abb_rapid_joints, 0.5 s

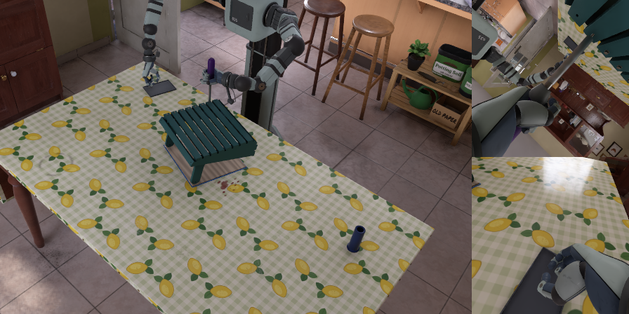R joints 109 33 18 92 2 -8 4, 514 -210 45, -27 58 -77, 85 -24 -47, 2, tips 15 28 90, 15 50 91, 6 36 62, -8 33 56. L joints 106 48 38 75 -49 -47 -158, 604 172 307, 76 -64 -9, 65 76 7, 0, tips 30 -53 87, 17 -30 58, 4 -29 58, -8 -27 53. Torso joints 738. Base. Camera 1823 1338 1449, -58 -44 -69, -65 75 7
T_ROB_R: MoveAbsJ [109.1,32.6,18.2,92.2,2.5,-8.2,3.8], vmax, fine, tool0;
T_ROB_R: g_MoveTo 2.5;
T_ROB_R: Set_thumb [14.7,28.2,90.3];
T_ROB_R: Set_index [15.1,50.5,91.2];
T_ROB_R: Set_middle [5.6,36.1,62.1];
T_ROB_R: Set_ring [-8.0,33.4,55.7];
T_ROB_L: MoveAbsJ [105.6,47.6,38.1,75.1,-49.0,-46.9,-158.3], vmax, fine, tool0;
T_ROB_L: g_MoveTo 0.0;
T_ROB_L: Set_thumb [29.6,-52.8,86.6];
T_ROB_L: Set_index [16.5,-30.1,58.4];
T_ROB_L: Set_middle [4.4,-29.3,57.7];
T_ROB_L: Set_ring [-8.0,-26.8,53.4];
Set_torso [737.7];
Set_base [0.0,0.0,0.0];

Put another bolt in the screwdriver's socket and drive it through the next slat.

T_ROB_R: MoveAbsJ [109.2,32.6,18.2,92.2,2.5,-8.3,3.9], vmax, fine, tool0;
T_ROB_R: g_MoveTo 3.0;
T_ROB_R: Set_thumb [14.8,28.7,90.4];
T_ROB_R: Set_index [14.9,50.4,91.1];
T_ROB_R: Set_middle [5.6,36.2,62.4];
T_ROB_R: Set_ring [-8.0,33.4,55.8];
T_ROB_L: MoveAbsJ [104.7,47.6,38.3,74.7,-49.3,-47.1,-158.5], vmax, fine, tool0;
T_ROB_L: Set_thumb [28.5,-53.9,86.0];
T_ROB_L: Set_index [17.7,-38.2,47.5];
T_ROB_L: Set_middle [5.4,-38.2,49.7];
T_ROB_L: Set_ring [-8.0,-35.6,43.5];
Set_base [0.1,0.2,0.0];
